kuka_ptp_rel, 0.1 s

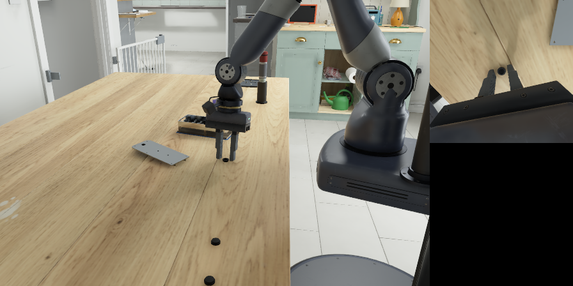R joints -21 38 106 16 34 92, 405 171 18, -2 15 -99, 99 11 0, 27. Torso joints 430. Base. Camera -5 991 429, 44 -81 -38, -88 -47 0

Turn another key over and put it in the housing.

PTP_REL {A1 -1.36, A2 0.19, A3 -0.49, A4 -3.92, A5 0.69, A6 4.63}
